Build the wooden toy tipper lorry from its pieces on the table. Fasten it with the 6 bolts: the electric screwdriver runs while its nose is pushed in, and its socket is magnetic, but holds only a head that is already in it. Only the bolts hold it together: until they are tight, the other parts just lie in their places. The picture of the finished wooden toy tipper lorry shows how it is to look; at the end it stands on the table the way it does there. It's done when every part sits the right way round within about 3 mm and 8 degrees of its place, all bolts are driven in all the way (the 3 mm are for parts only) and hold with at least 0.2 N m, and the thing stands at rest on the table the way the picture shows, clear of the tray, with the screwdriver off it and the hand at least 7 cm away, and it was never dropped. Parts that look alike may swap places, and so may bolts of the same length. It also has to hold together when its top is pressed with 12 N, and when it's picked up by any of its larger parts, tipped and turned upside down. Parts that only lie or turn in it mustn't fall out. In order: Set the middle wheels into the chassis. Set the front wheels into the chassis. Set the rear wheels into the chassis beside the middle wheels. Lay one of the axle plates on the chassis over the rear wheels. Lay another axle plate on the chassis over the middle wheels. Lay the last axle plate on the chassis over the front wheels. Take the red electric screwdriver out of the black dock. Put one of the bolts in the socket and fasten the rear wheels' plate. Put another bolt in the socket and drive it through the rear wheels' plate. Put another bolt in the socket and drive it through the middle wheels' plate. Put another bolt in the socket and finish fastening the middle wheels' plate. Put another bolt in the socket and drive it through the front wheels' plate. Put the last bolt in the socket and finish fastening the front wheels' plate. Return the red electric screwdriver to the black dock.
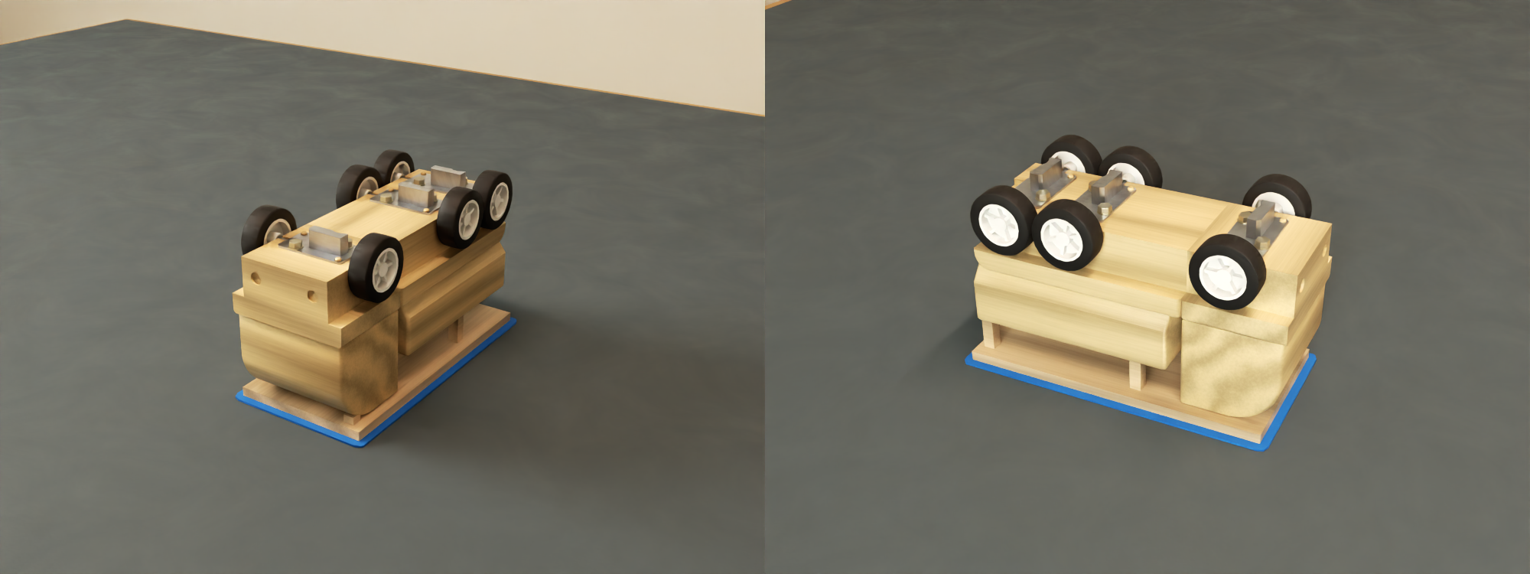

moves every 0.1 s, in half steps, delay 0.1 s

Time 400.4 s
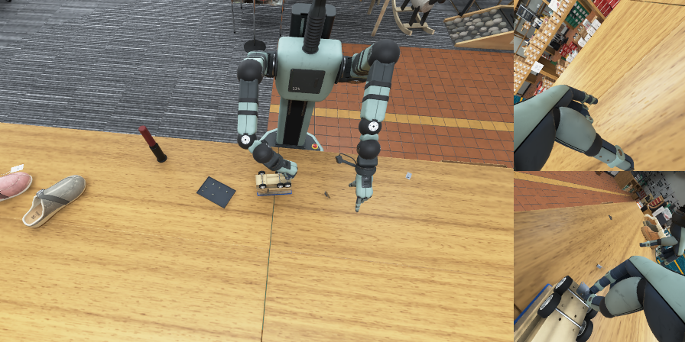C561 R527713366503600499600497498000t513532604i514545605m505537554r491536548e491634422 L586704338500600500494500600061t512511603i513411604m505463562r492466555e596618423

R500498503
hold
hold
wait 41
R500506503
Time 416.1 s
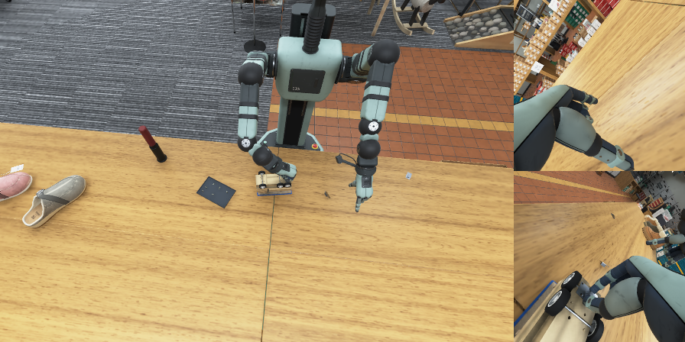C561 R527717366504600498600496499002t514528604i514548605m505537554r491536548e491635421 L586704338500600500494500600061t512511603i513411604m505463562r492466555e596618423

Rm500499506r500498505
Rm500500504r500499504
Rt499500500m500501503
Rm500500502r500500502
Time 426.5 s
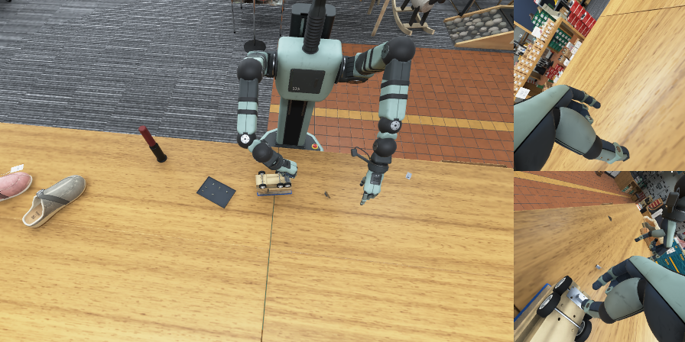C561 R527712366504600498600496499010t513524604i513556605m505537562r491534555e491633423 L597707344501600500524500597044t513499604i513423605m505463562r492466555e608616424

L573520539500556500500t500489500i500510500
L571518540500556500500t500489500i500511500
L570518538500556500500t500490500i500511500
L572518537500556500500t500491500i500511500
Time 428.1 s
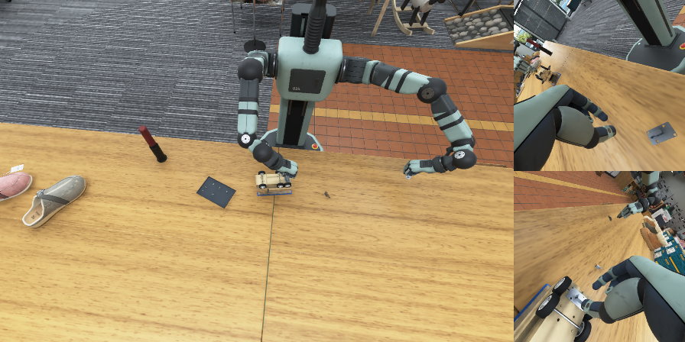C561 R527712366504600498600496499010t513524604i513556605m505537562r491534555e491633423 L660725375500600499594500465004t513472605i513448605m505463562r492466555e656655424

L543524527502536499500t500501500
L521532516502520499500
L505528509
L498512504499502498500
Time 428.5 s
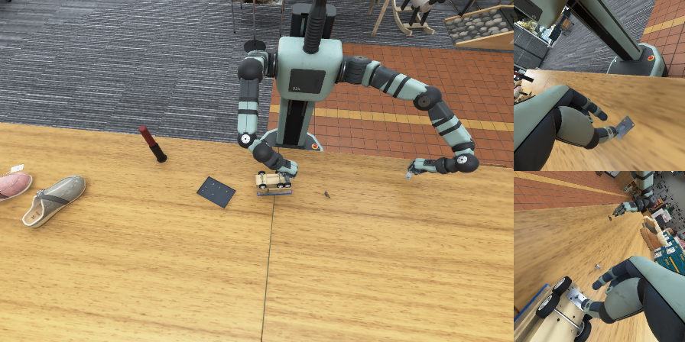C561 R527712366504600498600496499010t513524604i513556605m505537562r491534555e491633423 L668731380500600501584500446005t513473605i513448605m505463562r492466555e658664423

hold
hold
L498498504
hold
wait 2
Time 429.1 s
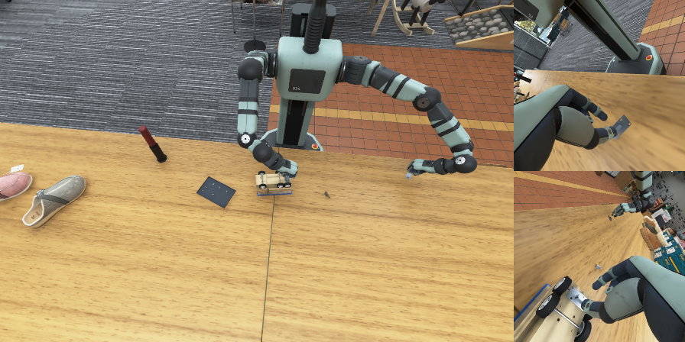C561 R527712366504600498600496499010t513524604i513556605m505537562r491534555e491633423 L668732380500600500584500445005t513473605i513448605m505463562r492466555e658665423

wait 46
L497504503
L496516501500498500500
L496524501
L497526503
L498518504
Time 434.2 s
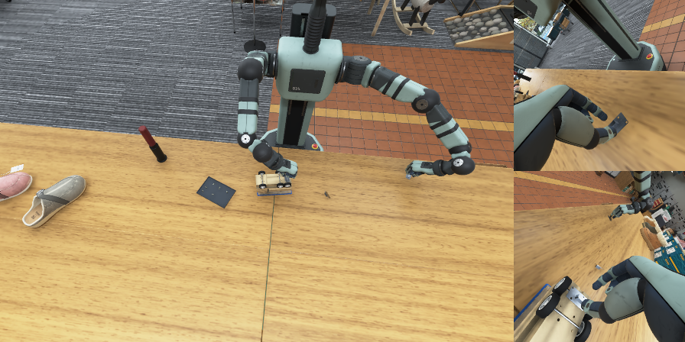C561 R527712366504600498600496499010t513524604i513556605m505537562r491534555e491633423 L668736379500600500584500446005t513473605i513448605m505463562r492466555e657667423

hold
hold
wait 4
Li500500501
hold
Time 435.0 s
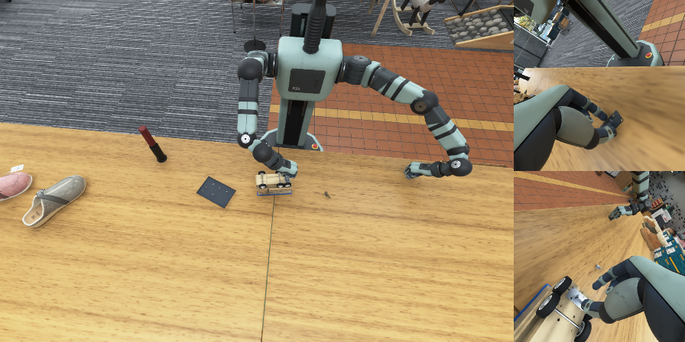C561 R527712366504600498600496499010t513524604i513556605m505537562r491534555e491633423 L668738379500600500584500446005t513473605i513448606m505463562r492466555e657669422

L497498503
L497498503t500498500i500502500
Lt500495500i501506500
Lt500495500i501507500
L498498504t500495500i501508499
Lt500495500i501506499
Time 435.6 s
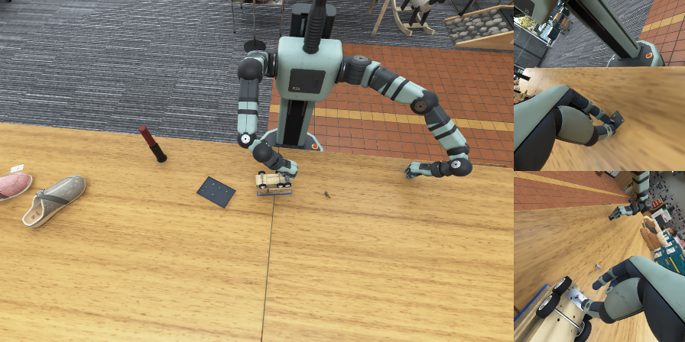C561 R527712366504600498600496499010t513524604i513556605m505537562r491534555e491633423 L667738379500600500584500446000t513469605i514453607m505463562r492466555e657668422

Lt500497499i501506498
Lt501493497i502510497m500500499r500500499
Lt501492497m500500497r500500497
hold
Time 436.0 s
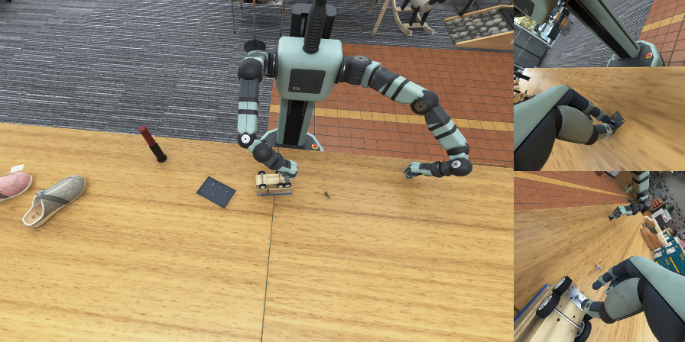C561 R527712366504600498600496499010t513524604i513556605m505537562r491534555e491633423 L668738379500600500584500446000t513469605i514454606m505463561r492466555e657668422

Lt501493498m500500497
Lm500500497r500500498
Lr500500498
Lm500500497r500500498
Lr500500498
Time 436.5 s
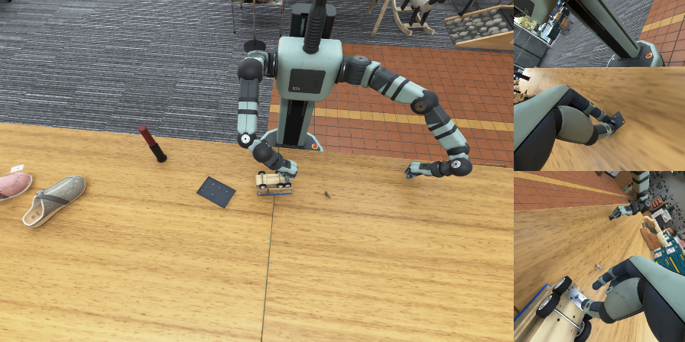C561 R527712366504600498600496499010t513524604i513556605m505537562r491534555e491633423 L668738380500600500584500446000t513469605i515455606m505463556r492466551e657668422

Lm500500498r500499498
Li500508497
hold
Lt502492497r500499499
hold
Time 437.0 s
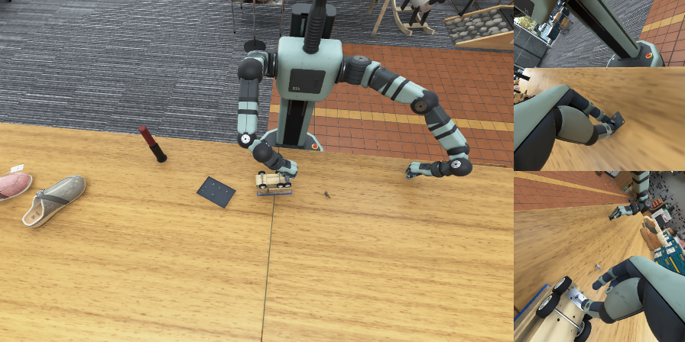C561 R527712366504600498600496499010t513524604i513556605m505537562r491534555e491633423 L668738380500600500584500446000t512469605i514455606m505463554r492465549e657668422

hold
hold
hold
hold
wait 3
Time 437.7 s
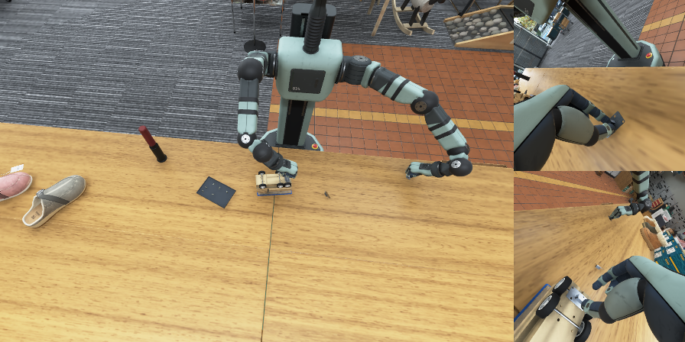C561 R527712366504600498600496499010t513524604i513556605m505537562r491534555e491633423 L668738380500600500584500446000t513469605i514455606m505463554r492464548e657668422

hold
hold
hold
hold
hold
Lt501492498
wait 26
Lt501492497
hold
hold
hold
hold
hold
hold
hold
hold
R490492510500502500500 L497482503
R476484522500504500500 L495460504
R459480538500506500500 L476446502500496500500
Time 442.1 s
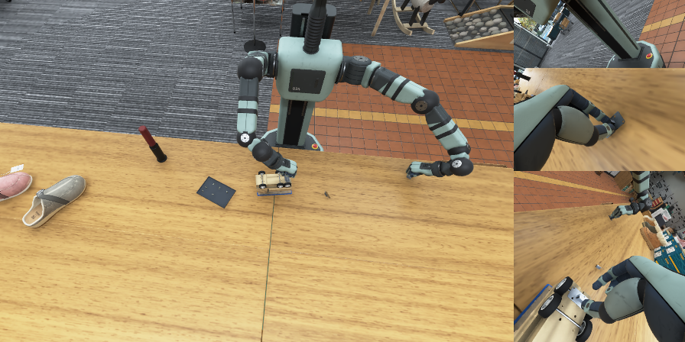C561 R526711367504600498600496498010t513524604i513556605m505537562r491534555e491632424 L668736379500600500584500446000t513469604i514455606m505463554r492464548e657668422

R443480554501510502500 L448446499499492498500
R434480561501512502500 L424458495499492498500
R431480564501510502500 L411472495500490500500
R432480566501510502500 L404482496500488500500
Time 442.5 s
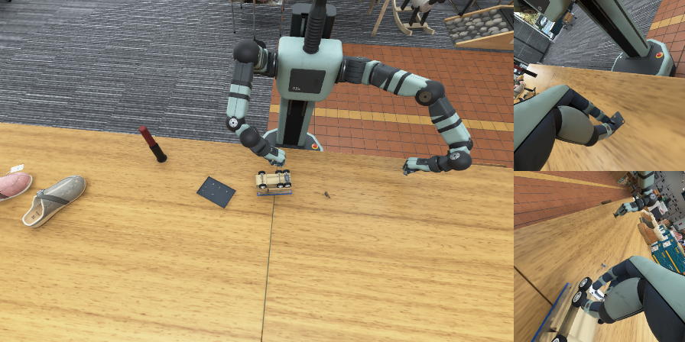C561 R514707378503600498599497490010t513524604i513556605m505537562r491534555e488622432 L656726378501600500587499451000t513469604i514455606m505463554r492464548e655657422

R433480567501512502500 L402484497500486500500
R432482566501512502500 L402484497500486500500
R429480565504510502500 L402484497500488500500
R432480563504510502500 L404486496500488500500
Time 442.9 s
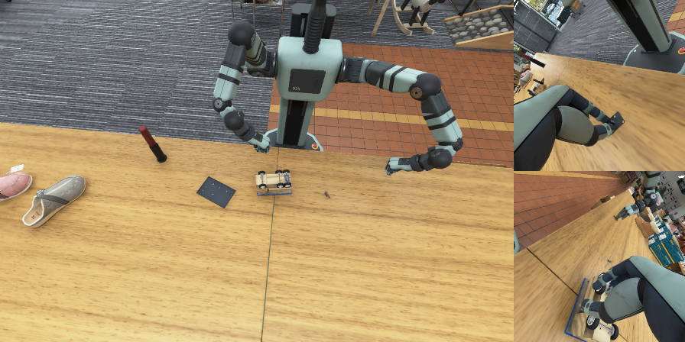C561 R499703392502600498598498482010t513524604i513556605m505537562r491534555e484613442 L635723376502600500591498460000t513469604i514455606m505463554r492464548e641644416

R434482561501510502500 L402488494500488500500
R441484558501510502500 L402488494500488500500e439464495
R448486550501508502500 L404486496500488500500
R456488541501506502500 L405484495499488498500
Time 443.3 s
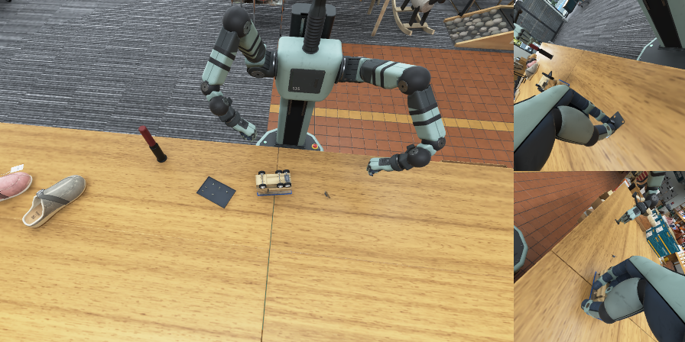C561 R486699404501600499597499474010t513524604i513556605m505537562r491534555e480608452 L614720375502600500595498468000t513469604i514455606m505463554r492464548e626635413

R467490532501506502500 L406486492499488498500
R480494519 L404486493500488500500
L404486493500486500500
R500498503 L406484492500486500500
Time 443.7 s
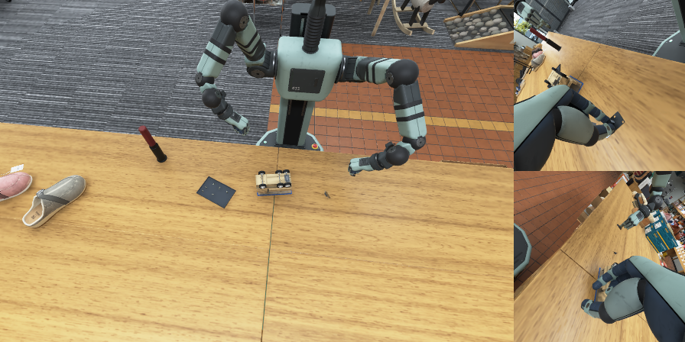C561 R479697410500600500596500471010t513524604i513556605m505537562r491534555e478606457 L594718373503600500597497477000t513469604i514455606m505463554r492464548e614629414

L406484492500488500500
L404484493499488498500
L405486495499488498500
L404488496500488500500
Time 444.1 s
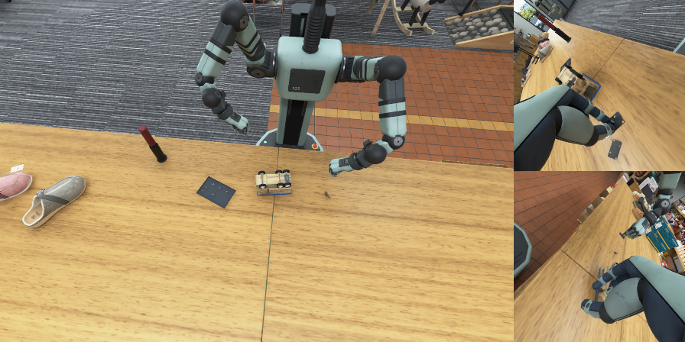C561 R479697410500600500596500471010t513524604i513556605m505537562r491534555e478606457 L573715370505600501599496486000t513469604i514455606m505463554r492464548e603626415

L405486495500488500500
L407486493497488500500
L407486493497488500500
L408486495500488500500
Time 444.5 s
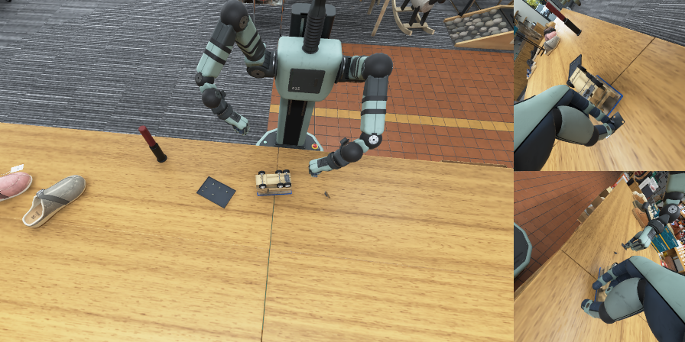C561 R479697410500600500596500471010t513524604i513556605m505537562r491534555e478606457 L552712368505600501600495495000t513469604i514455606m505463554r492464548e593625417

L407486496500486500500
L409488496499486498500
L409490496497488500500
L418494494498490501500
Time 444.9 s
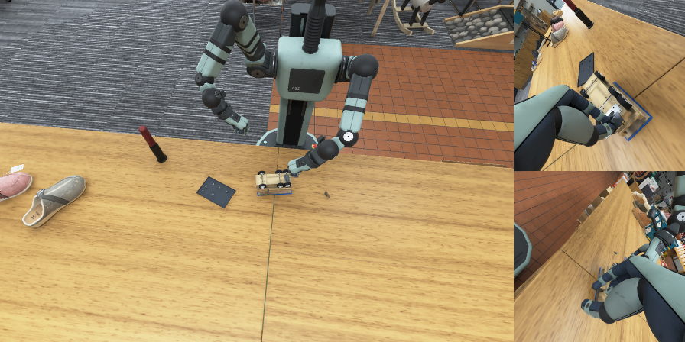C561 R479697410500600500596500471010t513524604i513556605m505537562r491534555e478606457 L532710367506600501600494505000t513469604i514455606m505463554r492464548e583627418

L428498494498490501500
L453510497e484524490
L479524499500498500500
L496524501500498500500
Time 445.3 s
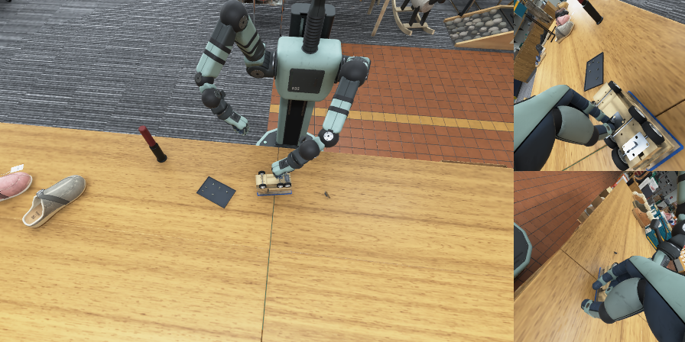C561 R479697410500600500596500471010t513524604i513556605m505537562r491534555e478606457 L518711365506600501599494511000t513469604i514455606m505463554r492464548e577631418

hold
hold
hold
hold
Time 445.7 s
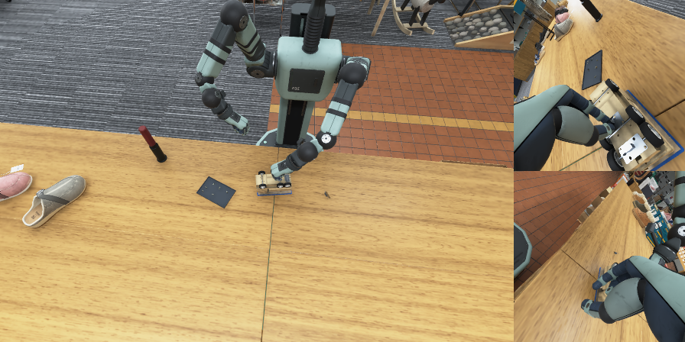C561 R479697410500600500596500471010t513524604i513556605m505537562r491534555e478606457 L518713365506600501599494511000t513469604i514455606m505463554r492464548e576633417

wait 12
Li501507498
hold
hold
Li502508497
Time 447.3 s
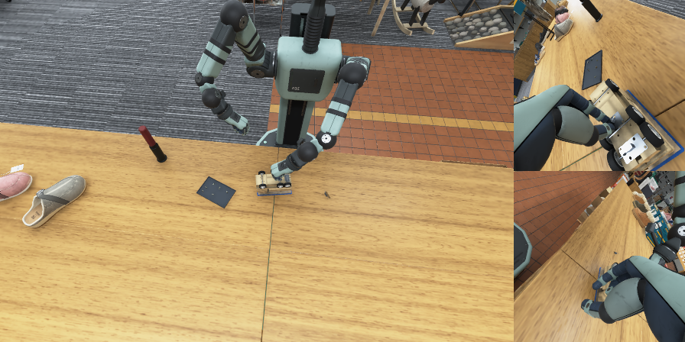C561 R479697410500600500596500471010t513524604i513556605m505537562r491534555e478606457 L518713365506600501599494511000t513468604i514455606m505463554r492464548e576633417

hold
Li501508497
hold
hold
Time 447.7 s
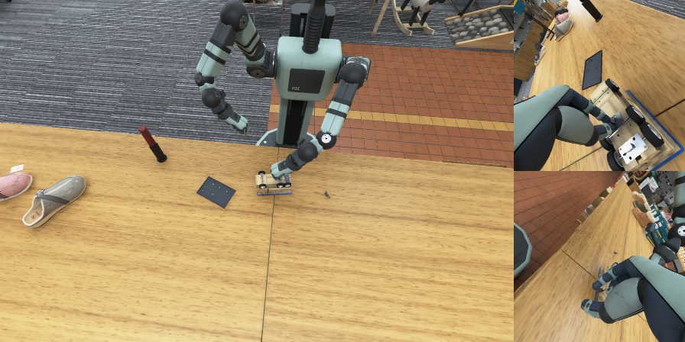C561 R479697410500600500596500471010t513524604i513556605m505537562r491534555e478606457 L518713365506600501599494511000t513468604i514455606m505463554r492464548e576633417

hold
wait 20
L504502502
L506510501498500501500e508506494
L507514502497500503500
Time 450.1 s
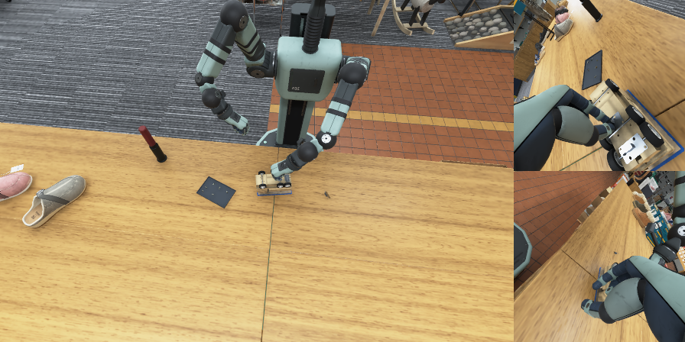C561 R479697410500600500596500471010t513524604i513556605m505537562r491534555e478606457 L518714365506600501599494511000t513468604i514455606m505463554r492464548e576633417

L505514503
L503508503e506506492
L501504502
hold
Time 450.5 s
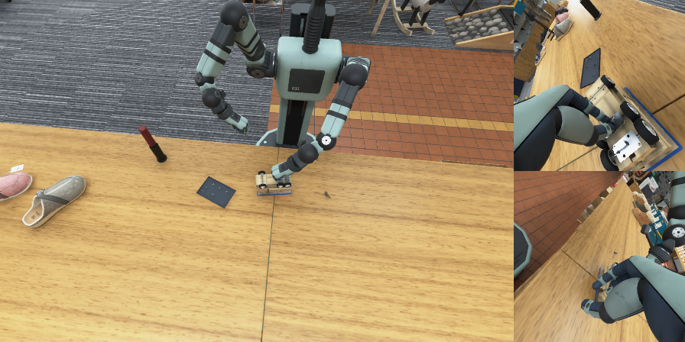C561 R479697410500600500596500471010t513524604i513556605m505537562r491534555e478606457 L519717365505600500599495511000t513468604i514455606m505463554r492464548e577634416

hold
hold
hold
L503498503
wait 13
Lt500492498
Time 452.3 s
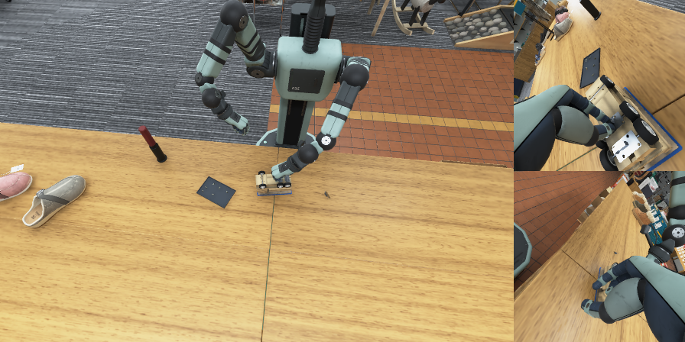C561 R479697410500600500596500471010t513524604i513556605m505537562r491534555e478606457 L519717365505600500599495511000t513468604i514455606m505463554r492464548e578634415

hold
hold
Lt501492497
hold
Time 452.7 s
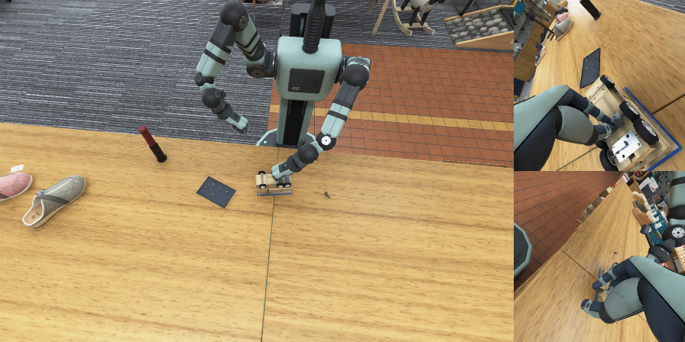C561 R479697410500600500596500471010t513524604i513556605m505537562r491534555e478606457 L519717365505600500599495511000t512468604i514455606m505463554r492464548e578634415

hold
hold
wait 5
Lt502492498
hold
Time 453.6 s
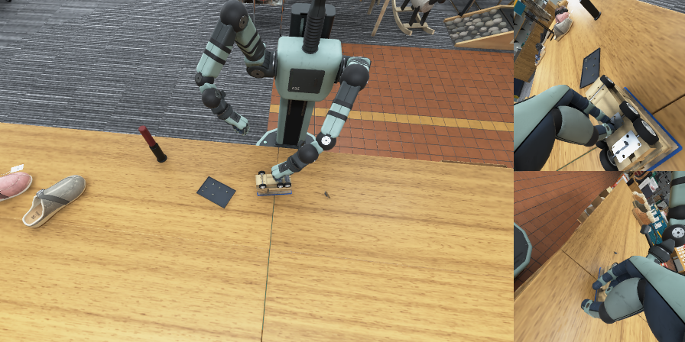C561 R479697410500600500596500471010t513524604i513556605m505537562r491534555e478606457 L519717365505600500599495511000t512468604i514455606m505463554r492464548e578634415

hold
hold
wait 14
L501500502
L503500503
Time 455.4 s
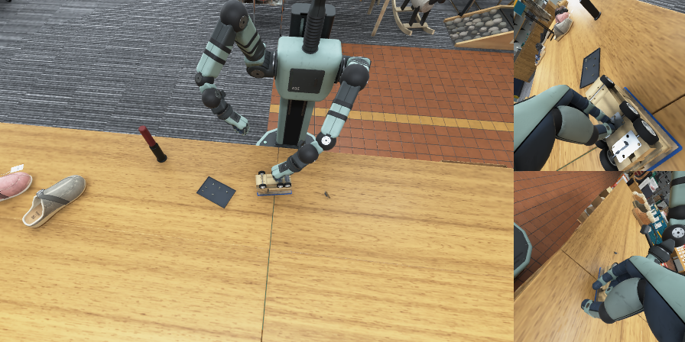C561 R479697410500600500596500471010t513524604i513556605m505537562r491534555e478606457 L519717365505600500599495511000t513468604i514455606m505463554r492464548e578634415

L503500503
hold
L501500502
L500500500
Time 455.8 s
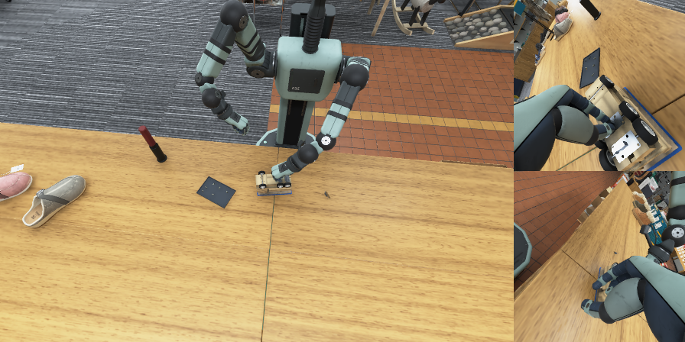C561 R479697410500600500596500471010t513524604i513556605m505537562r491534555e478606457 L519717365505600500599495511000t513468604i514455606m505463554r492464548e578634415

L502500499
L504500499
L506500501
L507502502
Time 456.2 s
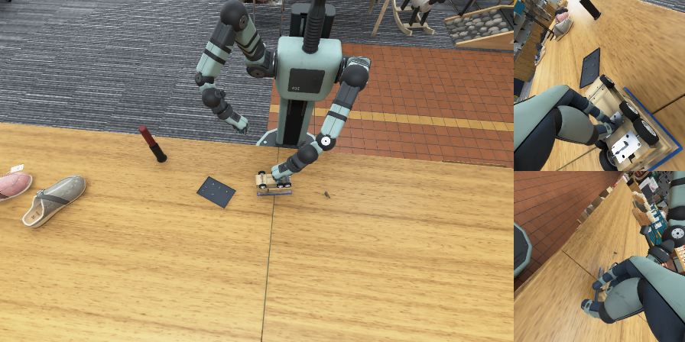C561 R479697410500600500596500471010t513524604i513556605m505537562r491534555e478606457 L519717365505600500599495511000t513468605i514455606m505463554r492464548e578634415

hold
hold
L501500502
hold
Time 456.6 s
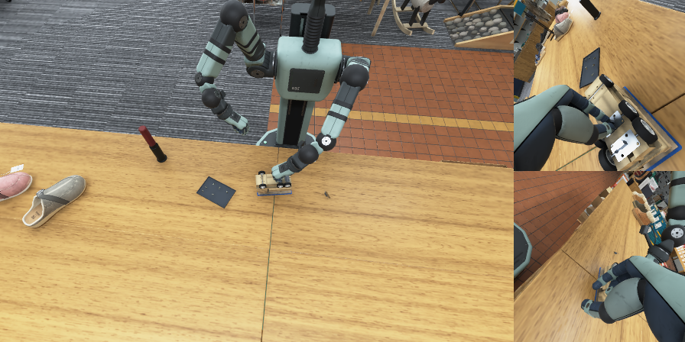C561 R479697410500600500596500471010t513524604i513556605m505537562r491534555e478606457 L519717365505600500599495511000t513468604i513454606m505463554r492464548e578634415

L498502504t500492497
hold
L498500504
L501500502t501492497
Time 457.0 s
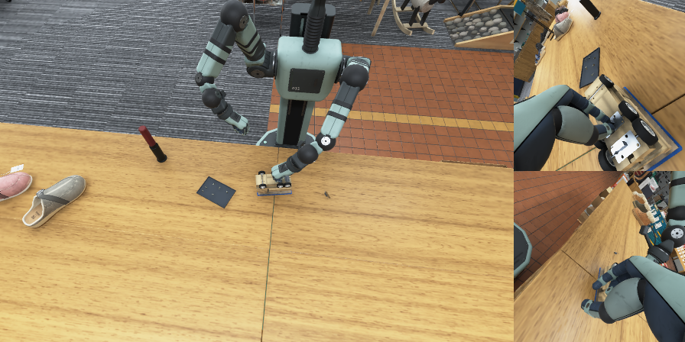C561 R479697410500600500596500471010t513524604i513556605m505537562r491534555e478606457 L518718365505600500599495512000t513468604i514455606m505463554r492464548e578634415

L504500502
hold
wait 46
Lt502485494i503515494r500500501
Lt504473487i506527486m500500501
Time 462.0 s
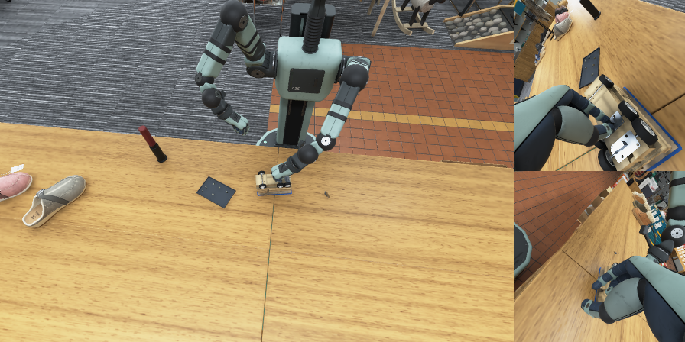C561 R479697410500600500596500471010t513524604i513556605m505537562r491534555e478606457 L519718365505600500599495511000t513468604i514454606m505463554r492464548e578634415

L504498502t502482493i502519492
Lt500498499i499505498m500500499r500500499
Lt500502500i499499500m500500499r500500499
Lt500502501i499499500
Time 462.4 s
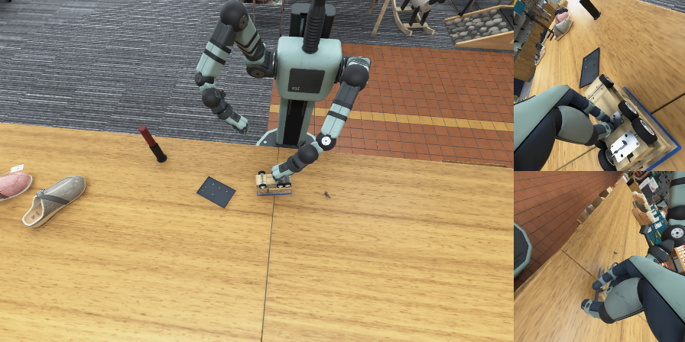C561 R479697410500600500596500471010t513524604i513556605m505537562r491534555e478606457 L519717365505600500599495511000t512468604i515454606m505463554r492464548e578634415

Lt500502500i499499500
Li499499500
Lt500504499i499496499
Lt500508500i499490498m500500503r500501503
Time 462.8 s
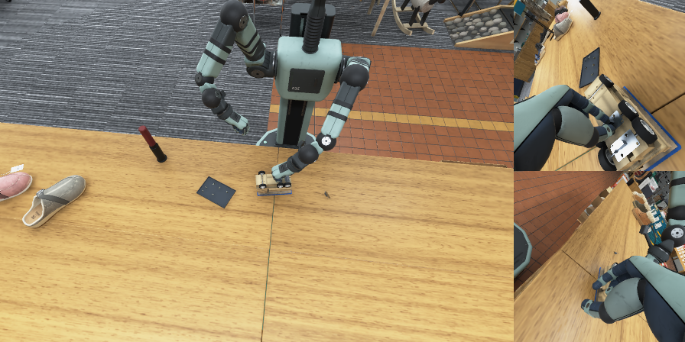C561 R479697410500600500596500471010t513524604i513556605m505537562r491534555e478606457 L519717365505600500599495511000t512470604i513452606m505463554r492464548e578634415

Lt500507501i499489498m500500504r500502505
Lt500503501i499495500m500500505r500502505
Li500500501m500500505r500501504
Lr500500503
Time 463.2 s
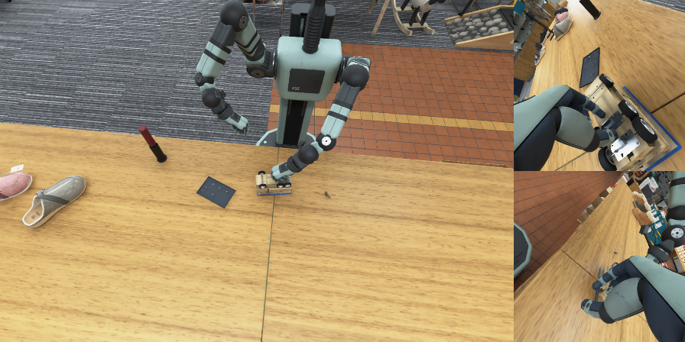C561 R479697410500600500596500471010t513524604i513556605m505537562r491534555e478606457 L519717365505600500599495511011t512477605i512443605m506463559r492467553e578634415

hold
Lm500500501
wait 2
L501498502
L501490502
L501480502
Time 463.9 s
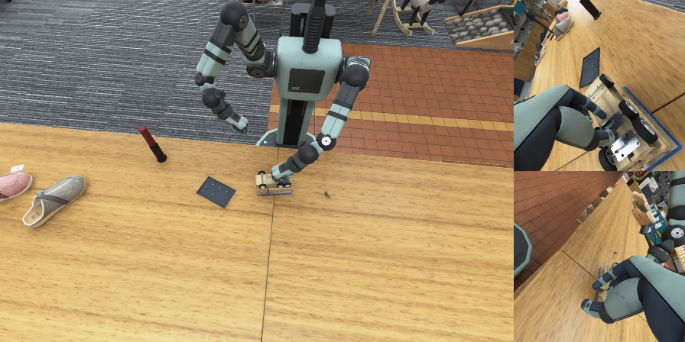C561 R479697410500600500596500471010t513524604i513556605m505537562r491534555e478606457 L519717365505600500599495511010t512476605i513445605m506463562r492466555e578634415

L503472503
L503472503
L503482503
hold
